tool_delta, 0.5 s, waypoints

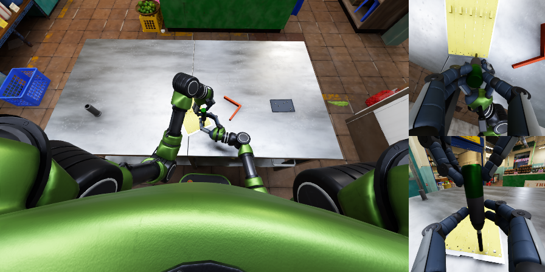R 1 694 376, -60 0 80, 80 0 60, 27, tips 0 -23 145, 12 21 146, -12 21 147. L -3 633 385, 0 100 0, 89 0 46, 18, tips 0 17 142, 12 -16 144, -12 -21 145. Base. Camera 1577, 0 93 36, 100 0 0

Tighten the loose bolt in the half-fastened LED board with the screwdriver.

R499500500500500500517t500492500i500509500m500509500 L500500500500500500485t500476489i500517493m500524491 B500500500
